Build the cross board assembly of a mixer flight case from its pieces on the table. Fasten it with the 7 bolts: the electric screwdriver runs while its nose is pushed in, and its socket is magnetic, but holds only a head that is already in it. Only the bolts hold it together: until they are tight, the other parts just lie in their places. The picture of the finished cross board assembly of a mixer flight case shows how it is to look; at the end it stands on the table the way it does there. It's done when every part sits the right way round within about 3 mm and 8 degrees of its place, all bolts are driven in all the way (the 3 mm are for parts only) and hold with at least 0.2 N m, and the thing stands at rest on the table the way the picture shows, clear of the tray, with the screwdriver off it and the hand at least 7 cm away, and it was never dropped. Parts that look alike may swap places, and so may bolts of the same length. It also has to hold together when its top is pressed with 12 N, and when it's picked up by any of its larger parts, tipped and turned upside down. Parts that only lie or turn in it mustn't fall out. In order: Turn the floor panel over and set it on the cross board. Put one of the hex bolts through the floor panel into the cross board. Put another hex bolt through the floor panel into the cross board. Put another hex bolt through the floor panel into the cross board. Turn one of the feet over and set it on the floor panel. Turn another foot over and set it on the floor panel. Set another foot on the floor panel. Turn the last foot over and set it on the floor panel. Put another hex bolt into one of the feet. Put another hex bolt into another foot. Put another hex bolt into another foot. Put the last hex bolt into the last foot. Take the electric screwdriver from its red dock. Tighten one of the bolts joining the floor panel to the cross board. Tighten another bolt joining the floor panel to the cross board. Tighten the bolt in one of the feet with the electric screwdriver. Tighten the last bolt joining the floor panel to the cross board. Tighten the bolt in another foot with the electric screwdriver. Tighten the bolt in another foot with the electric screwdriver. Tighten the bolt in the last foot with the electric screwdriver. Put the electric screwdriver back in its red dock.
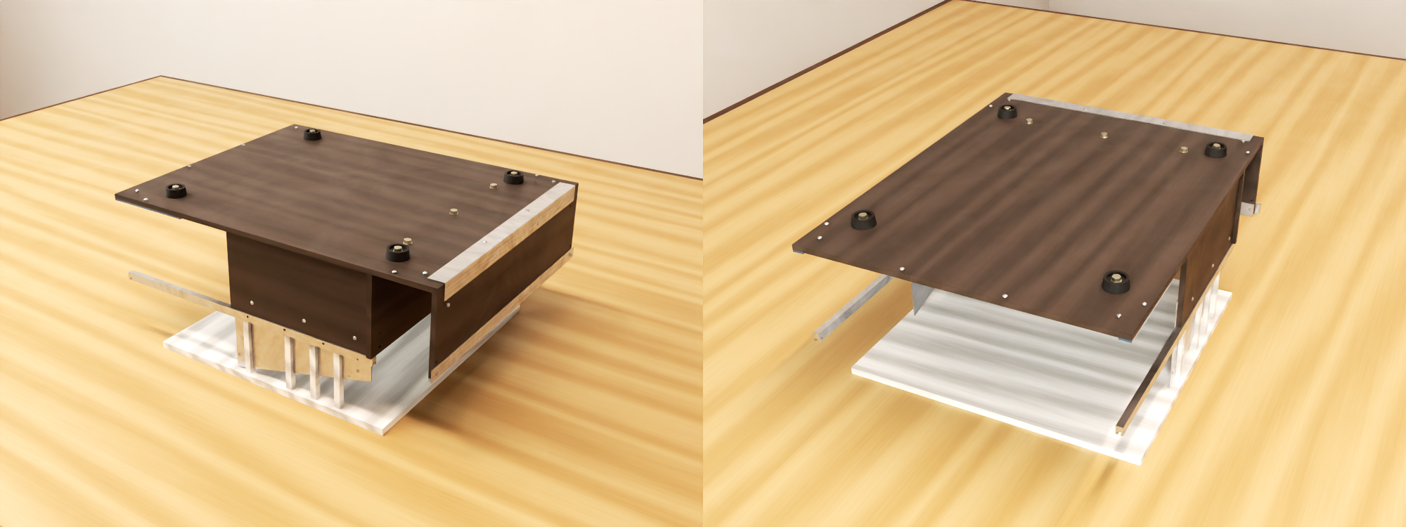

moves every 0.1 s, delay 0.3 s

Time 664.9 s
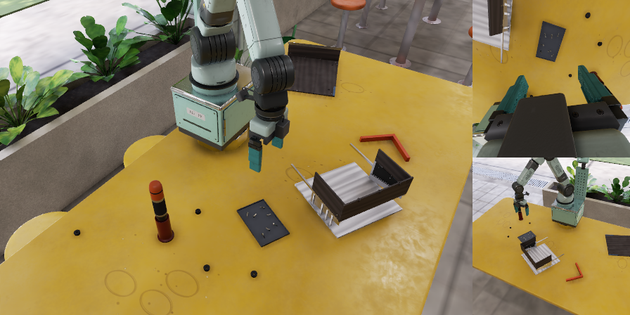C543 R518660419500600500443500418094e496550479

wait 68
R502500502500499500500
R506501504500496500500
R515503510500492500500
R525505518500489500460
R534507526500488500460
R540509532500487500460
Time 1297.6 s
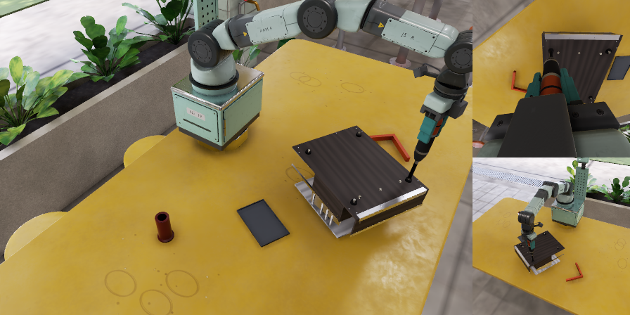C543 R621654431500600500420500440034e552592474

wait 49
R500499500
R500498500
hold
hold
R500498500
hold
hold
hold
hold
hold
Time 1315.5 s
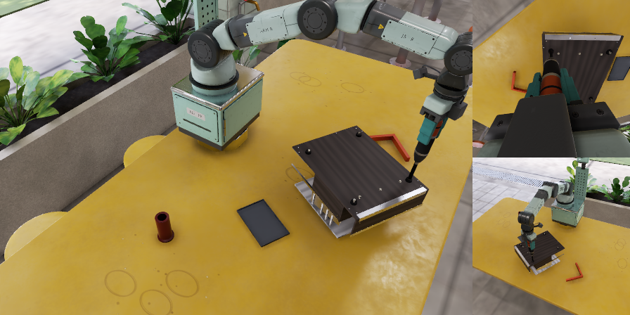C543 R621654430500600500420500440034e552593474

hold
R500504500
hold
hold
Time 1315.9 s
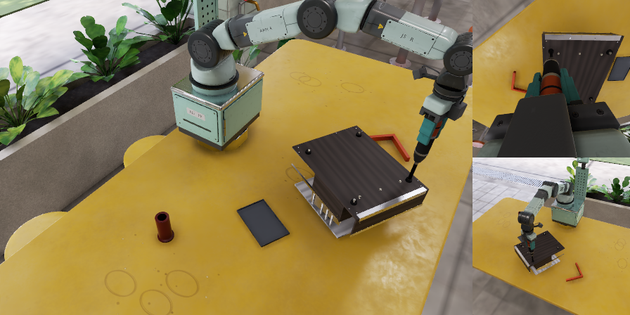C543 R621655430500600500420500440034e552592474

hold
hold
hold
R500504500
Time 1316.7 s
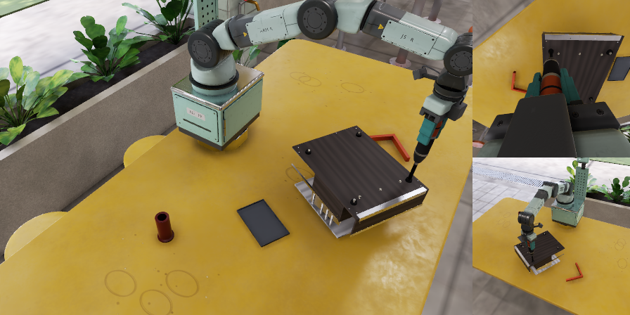C543 R621655430500600500420500440034e552593474

hold
R500504500
hold
hold
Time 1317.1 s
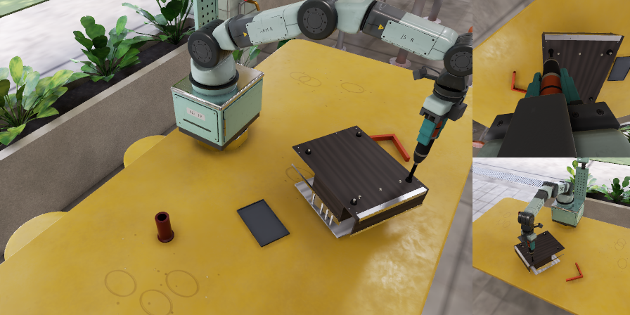C543 R621655430500600500420500440034e552593474

hold
R499504500
hold
hold
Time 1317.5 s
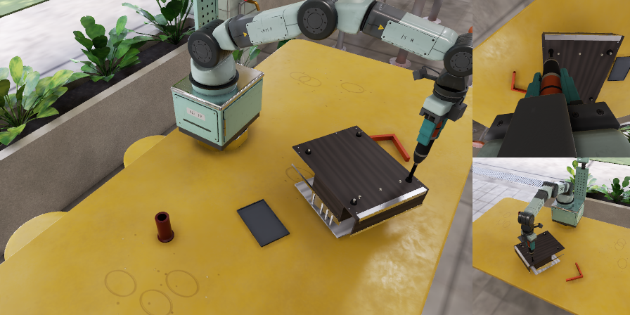C543 R621655430500600500420500440034e552593474

R500504500
hold
hold
hold
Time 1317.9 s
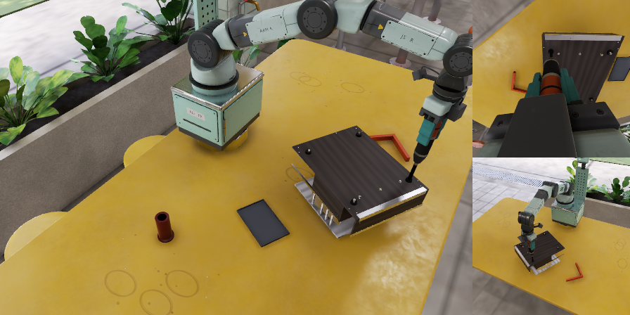C543 R621655430500600500420500440034e552592474

hold
hold
hold
hold
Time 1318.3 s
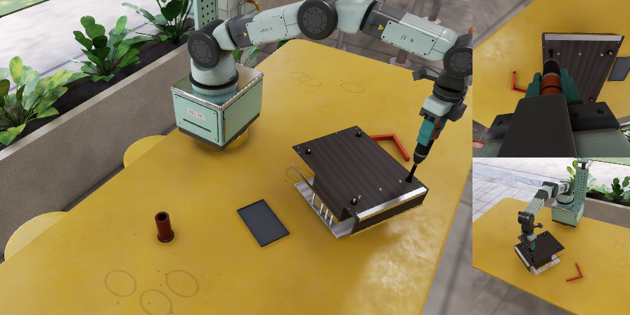C543 R621655430500600500420500440034e552593474

hold
hold
hold
hold
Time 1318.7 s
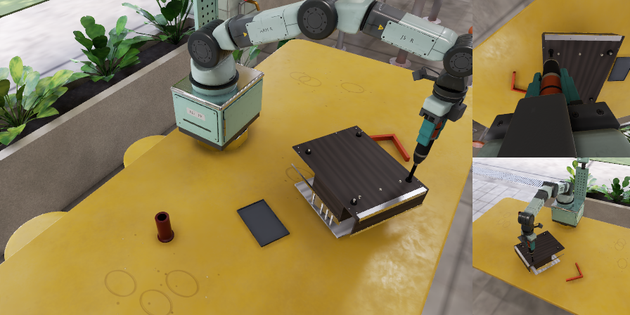C543 R621655430500600500420500440034e552593474

hold
hold
hold
hold
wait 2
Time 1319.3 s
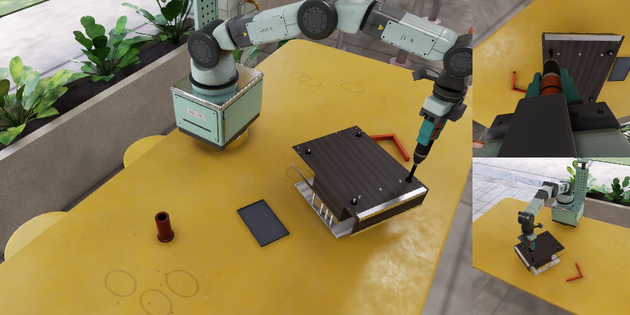C543 R621655430500600500420500440034e552593474

hold
hold
hold
hold
hold
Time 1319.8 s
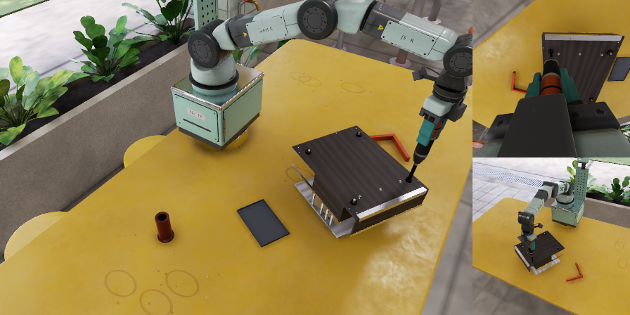C543 R621655430500600500420500440034e552593474

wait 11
R500501500
R500499500
R499499500500498501500
R499499500500496501500
R499493500
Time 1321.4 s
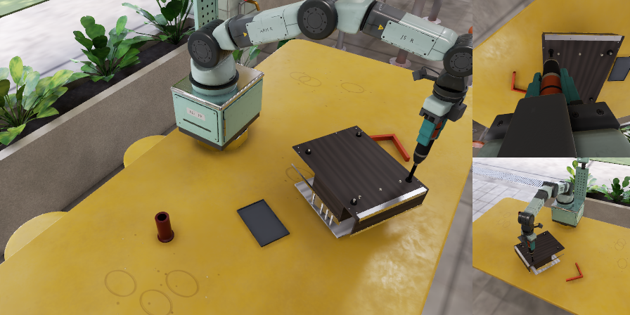C543 R621655430500600500420500440034e552593474

R499486500
R500481500
R500484500500500500500
R498487499
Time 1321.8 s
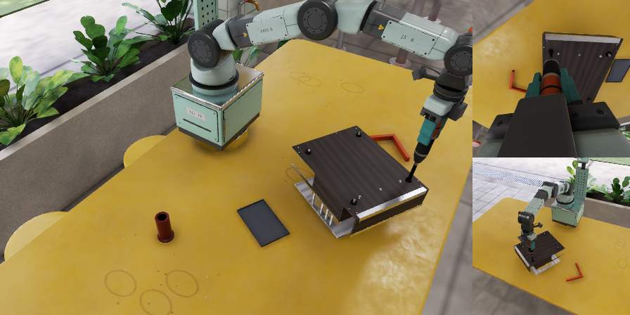C543 R621655430500600500422500437034e552593474

R494487498
R486485494
R477482490
R466482485
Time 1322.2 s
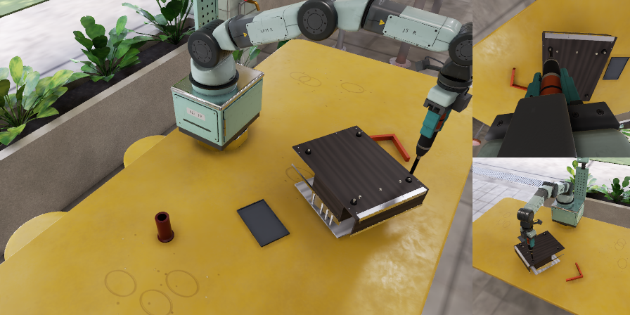C543 R621648430499600500422499437034e552593474

R459485482
R455489481
R454493481
R456498482
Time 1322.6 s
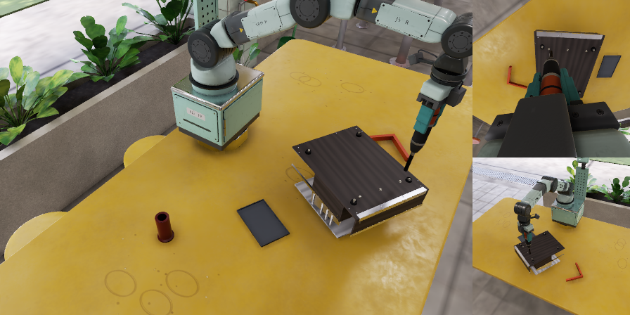C543 R612642426500600500422500437034e546583473

R461502484
R469507487
R477509491
R487509495
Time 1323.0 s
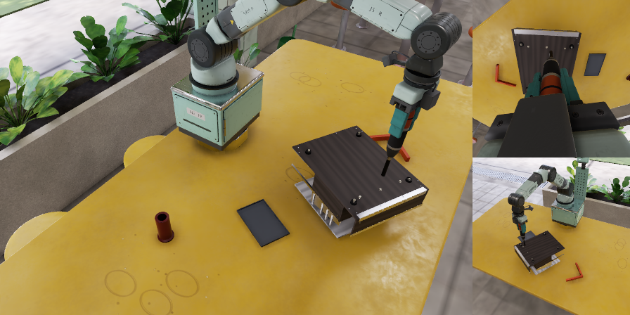C543 R593639418500600500422500438034e533571473

R494506497
hold
hold
hold
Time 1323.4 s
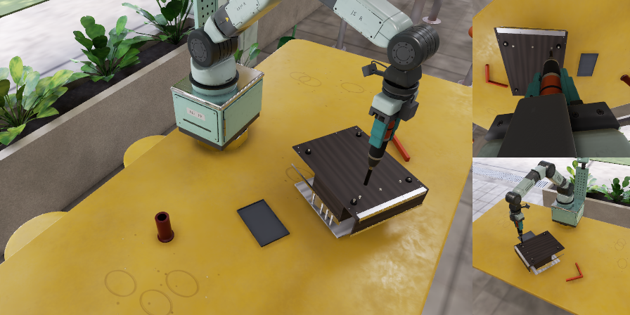C543 R583643414500600500422500438034e528568472

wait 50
R500500500
R499503500
R499507500501500499500
R499510500
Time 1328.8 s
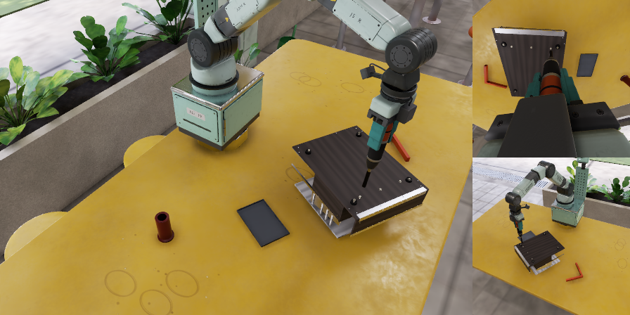C543 R583644414500600500422500438034e528568471

R499512500
R499512500
R499511500
R500508500
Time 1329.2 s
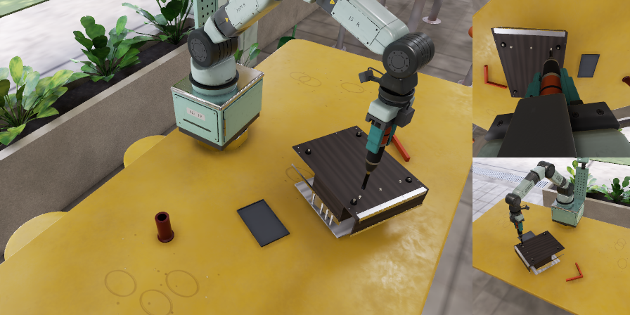C543 R583647414501600501422501438034e528568471

R500506500
R500504500
R500504500
R500502500
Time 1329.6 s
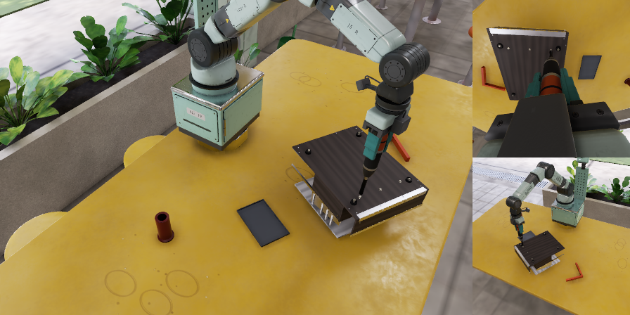C543 R582652414500600501422501438034e529569470

R500501500
R500501500
hold
R500500500
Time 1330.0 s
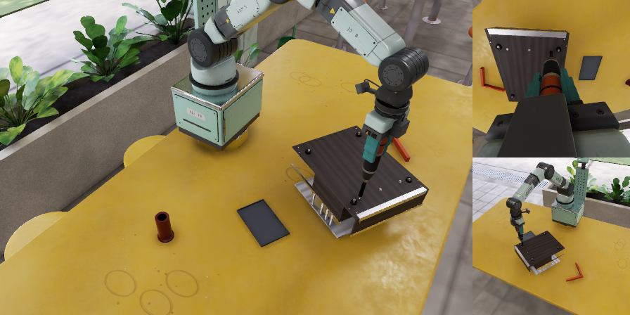C543 R582654414500600501422501438034e529570470

R500500500500498500500
R500500500500491500500
R500499500500484500500
R500499500500481500500
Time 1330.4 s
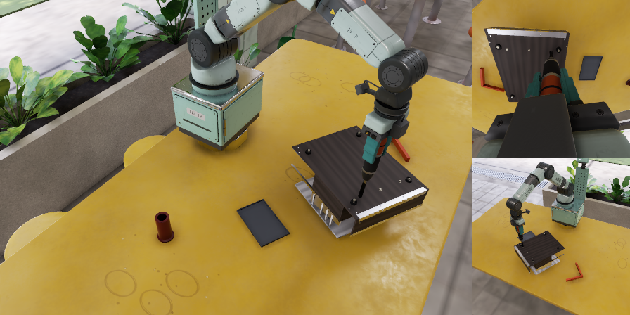C543 R583654414500600501422501438034e529570470

R500499500500481500500
R500499500500481500500
R500499500500480500500
R500499500500480500500
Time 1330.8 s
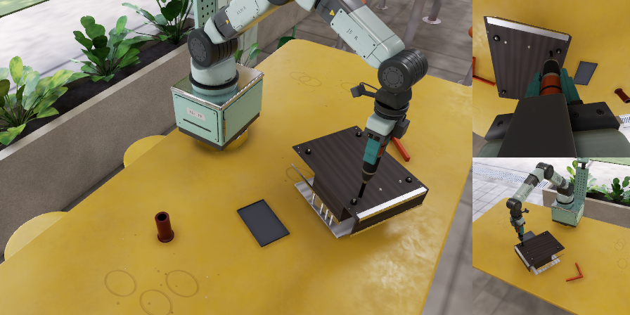C543 R583655414500600501435501424034e528570469

R500499500500480500500
R500499500500481500500
R500499500500480500500
R500499500500480500500
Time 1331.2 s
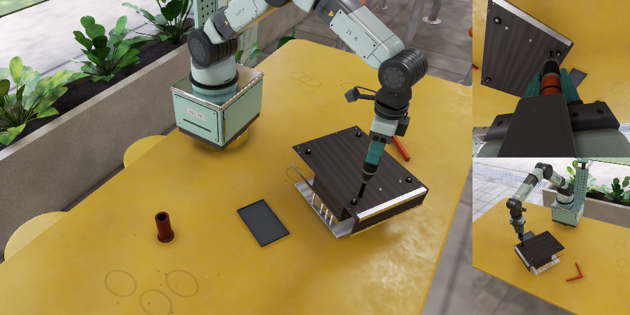C543 R583655414500600501456501410034e527570467

R500499500500480501500
R500499500500481500500
R500499500500483500500
R500499500500489500500
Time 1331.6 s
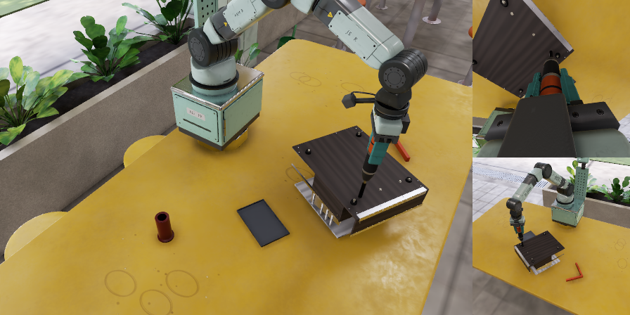C543 R583655414500600501487501401034e526570466

R500500500
hold
hold
hold
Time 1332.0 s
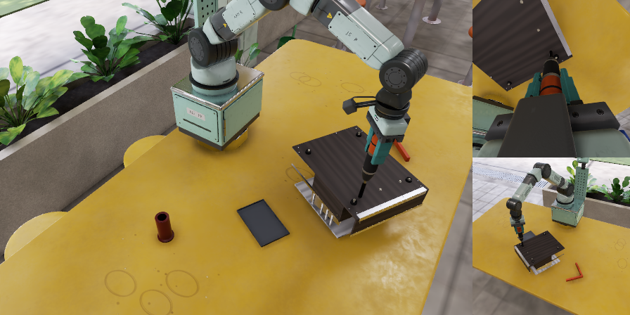C543 R583655414500600501510501401034e525571465

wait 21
R500501500
R500503500
hold
R500504500
R500504500
R500504500
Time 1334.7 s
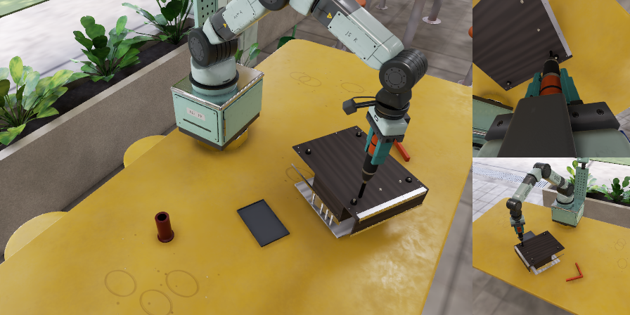C543 R583655414500600501510501401034e525571465

hold
hold
hold
R500504500
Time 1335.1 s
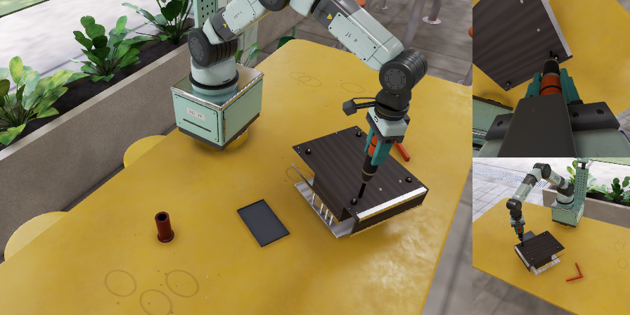C543 R583655414500600501510501401034e525571465

hold
hold
hold
hold
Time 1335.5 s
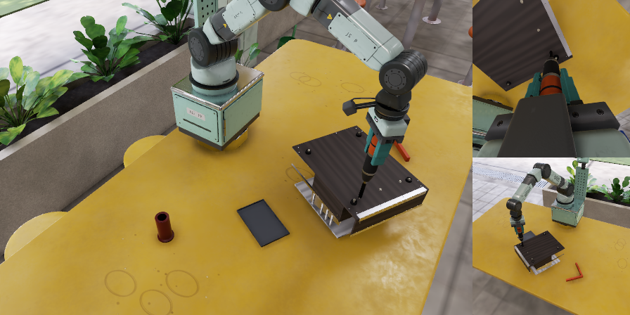C543 R583656414500600501510501401034e525571465

hold
hold
R500504500
hold
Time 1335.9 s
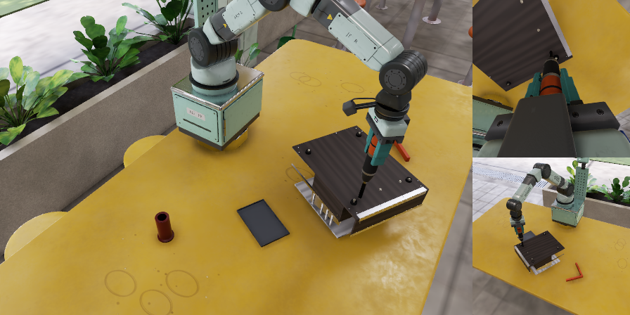C543 R583656414500600501510501401034e525571465

hold
hold
hold
hold
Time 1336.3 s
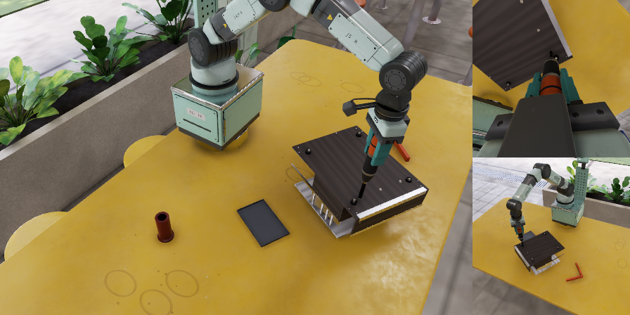C543 R583656414500600501510501401034e525571464

hold
R500504500
hold
hold
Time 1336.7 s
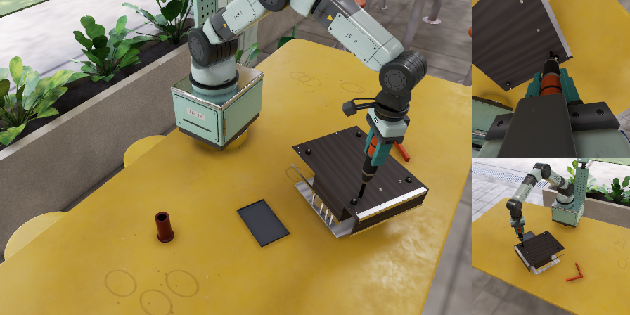C543 R583656414500600501510501401034e525571464

hold
hold
hold
R500504500
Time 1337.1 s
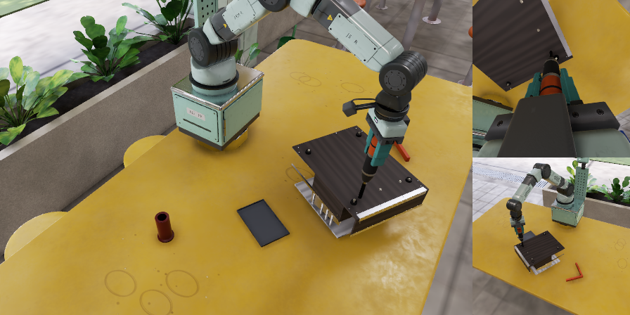C543 R583656414500600501510501401034e525571464

hold
hold
hold
hold
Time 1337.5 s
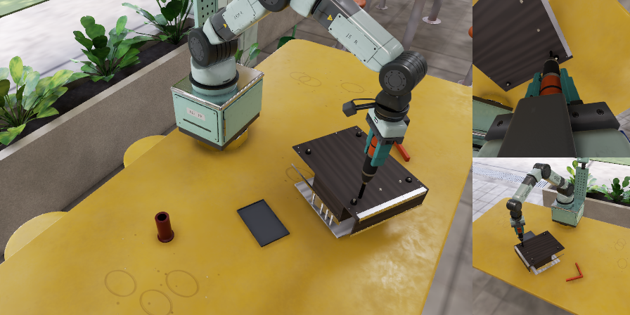C543 R583656414500600501510501401034e525571464

hold
hold
R500504500
hold
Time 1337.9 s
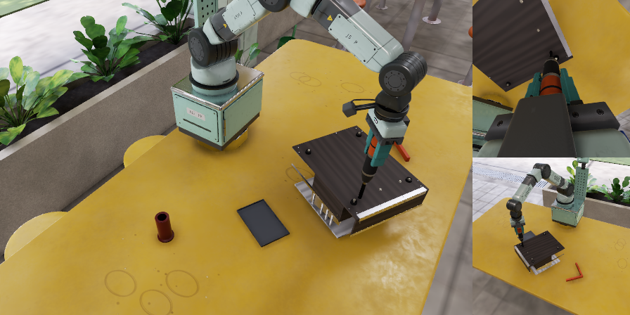C543 R583656414500600501510501401034e525571464

hold
hold
hold
hold
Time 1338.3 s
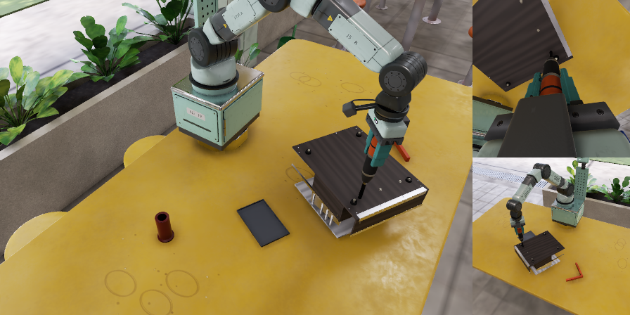C543 R583657414500600501510501401034e525571464

hold
hold
hold
hold
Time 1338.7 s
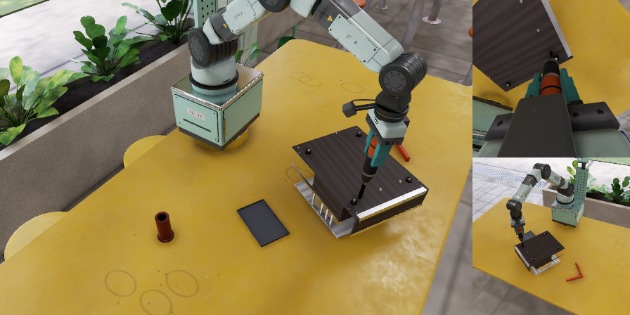C543 R583657414500600501510501401033e525571464

hold
hold
hold
hold
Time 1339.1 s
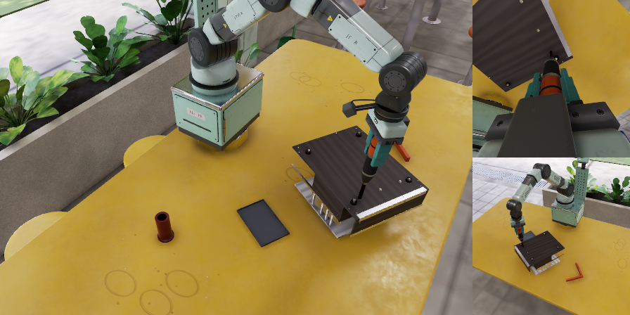C543 R583657414500600501510501401034e525571464

hold
hold
hold
hold
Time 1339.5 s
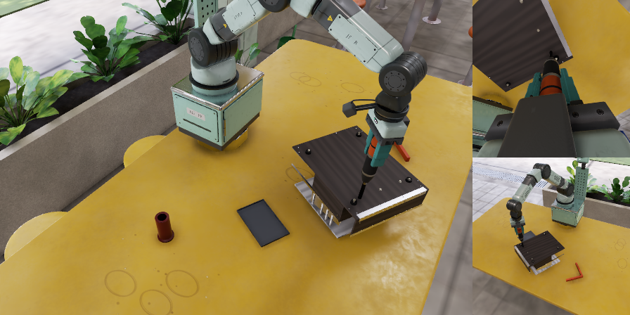C543 R583657414500600501510501401034e525571464

hold
hold
hold
hold
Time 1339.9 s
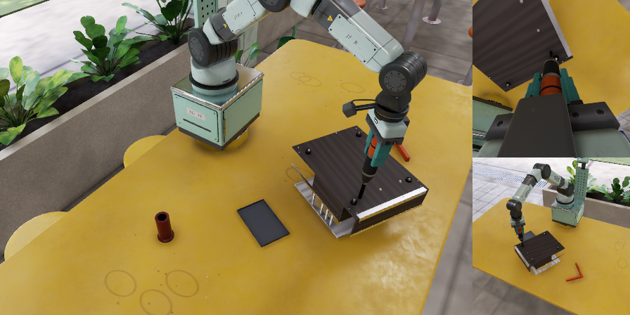C543 R583657414500600501510501401034e525571464

hold
hold
hold
hold
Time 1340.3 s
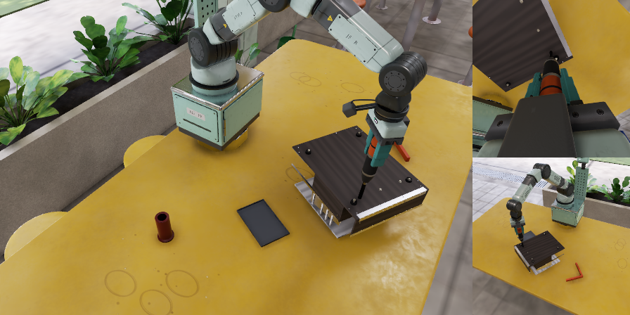C543 R583657414500600501510501401034e525571464

hold
hold
hold
hold
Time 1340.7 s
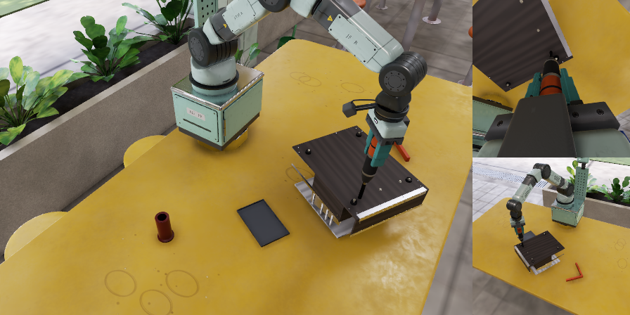C543 R583657414500600501510501401034e525571464

hold
hold
hold
hold
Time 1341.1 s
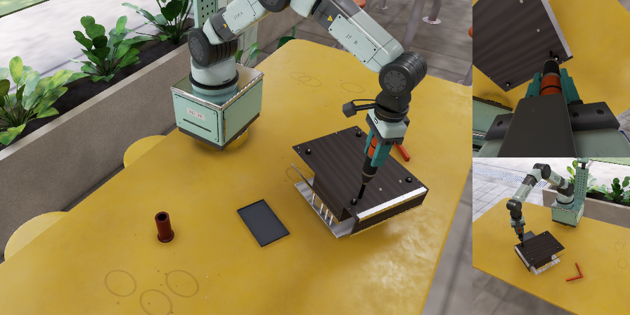C543 R583657414500600501510501401034e525571464

hold
R499501500
R499499500499499500500
R500499500499498500500
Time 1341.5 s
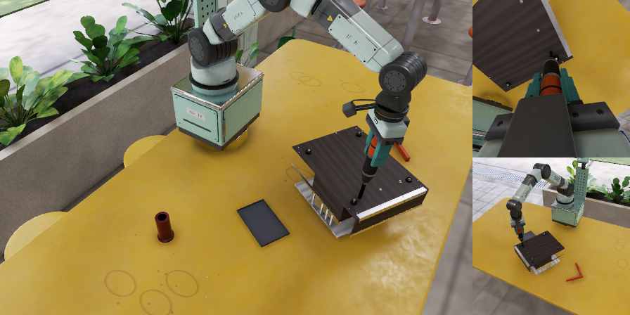C543 R583657414500600501510501401034e525571464

R500498500500497501500
R500492500
R499486500500499500500
R499482500
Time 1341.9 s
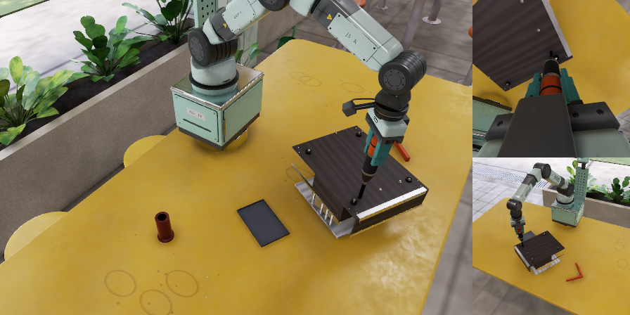C543 R583656414500600500512500401034e525571465

R500484499
R499485498
R496486496
R492484493499500500500
